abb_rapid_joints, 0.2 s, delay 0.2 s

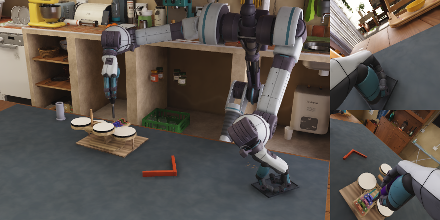R joints 40 77 -5 114 78 -64 6, 643 -458 978, 1 2 -100, 94 35 1, 24, tips 22 36 153, 33 80 154, 9 82 154. L joints 61 -6 3 81 -50 -115 87, 775 304 761, 2 4 -100, 29 -96 -3, 0, tips 24 -50 132, 28 -67 135, 8 -54 87. Torso joints 419. Base. Camera 2017 472 1547, -84 -41 -37, -44 90 0
T_ROB_R: MoveAbsJ [40.2,76.8,-4.9,114.5,78.1,-63.8,5.9], vmax, fine, tool0;
T_ROB_R: g_MoveTo 24.4;
T_ROB_R: Set_thumb [21.6,36.1,152.7];
T_ROB_R: Set_index [32.8,80.0,154.2];
T_ROB_R: Set_middle [9.0,81.9,153.8];
T_ROB_L: MoveAbsJ [61.4,-5.7,3.0,80.7,-49.8,-115.2,86.9], vmax, fine, tool0;
T_ROB_L: g_MoveTo 0.0;
T_ROB_L: Set_thumb [23.9,-49.8,132.3];
T_ROB_L: Set_index [27.6,-66.9,134.7];
T_ROB_L: Set_middle [8.4,-54.1,86.9];
Set_torso [418.5];
Set_base [0.0,0.0,0.0];

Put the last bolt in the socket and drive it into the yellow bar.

T_ROB_R: MoveAbsJ [40.2,76.9,-4.8,114.6,78.2,-63.8,6.0], vmax, fine, tool0;
T_ROB_R: g_MoveTo 9.5;
T_ROB_R: Set_thumb [22.6,63.1,143.7];
T_ROB_R: Set_index [31.9,69.9,151.3];
T_ROB_R: Set_middle [8.7,66.1,147.6];
T_ROB_L: MoveAbsJ [61.6,-5.6,3.1,81.2,-49.8,-115.6,86.3], vmax, fine, tool0;
T_ROB_L: Set_thumb [23.9,-50.2,132.2];
T_ROB_L: Set_index [27.5,-66.6,134.2];
T_ROB_L: Set_middle [8.4,-54.1,84.9];
Set_base [-0.1,0.0,0.0];
